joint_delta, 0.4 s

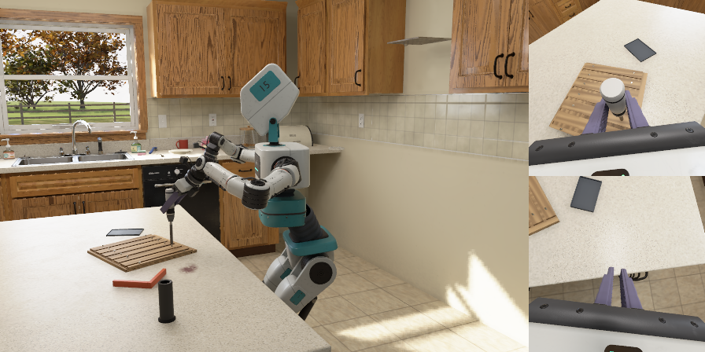R joints 81 67 -57 133 81 -99 -119, 419 -270 169, 41 0 -91, 0 -100 0, 14. L joints 78 63 -66 124 -111 65 33, 525 173 172, 61 -36 -71, -50 -86 0, 32. Torso joints 244. Base. Camera 361 2025 594, -12 -98 -16, -99 12 -1

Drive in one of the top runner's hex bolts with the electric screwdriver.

L491506498508492493503468 B500500500
